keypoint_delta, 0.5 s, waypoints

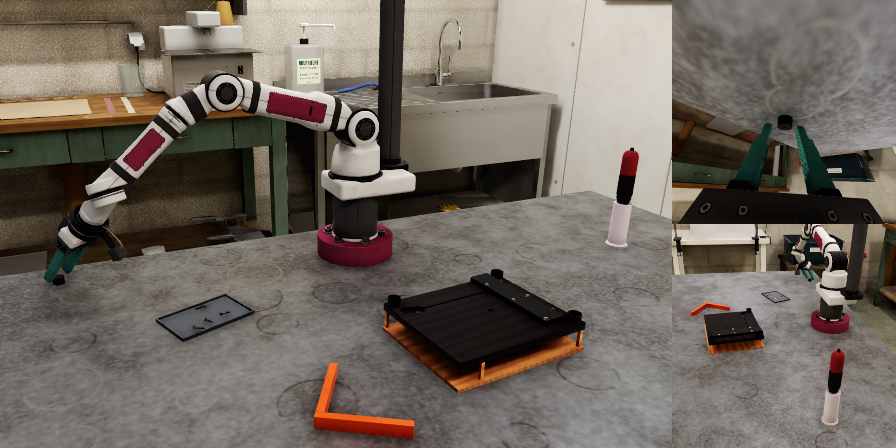R -560 511 1134, -58 77 27, -42 0 -91, 35. Camera 537, 0 34 94, 100 0 0

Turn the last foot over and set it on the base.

R504514497484494480505494526
